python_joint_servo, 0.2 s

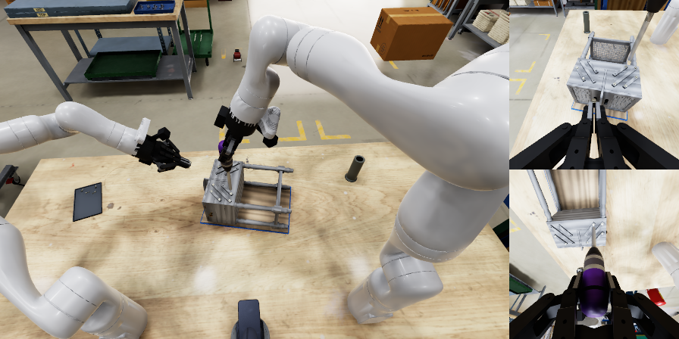R joints 91 16 65 95 -34 65 -123, 378 36 340, 10 37 -92, -97 26 0, 33. L joints -57 70 -87 108 28 47 62, 469 188 200, 0 -78 -62, -100 0 1, 2. Camera -84 -5 821, 63 -4 -77, -7 -100 0
right.servo_j([1.587, 0.282, 1.140, 1.655, -0.598, 1.142, -2.140])
right.gripper.move(0.033)
left.servo_j([-0.990, 1.228, -1.516, 1.878, 0.483, 0.828, 1.076])
left.gripper.move(0.002)

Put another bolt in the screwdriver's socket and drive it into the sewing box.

right.servo_j([1.588, 0.280, 1.141, 1.654, -0.597, 1.143, -2.141])
right.gripper.move(0.022)
left.servo_j([-0.993, 1.231, -1.518, 1.883, 0.486, 0.819, 1.078])
left.gripper.move(0.000)
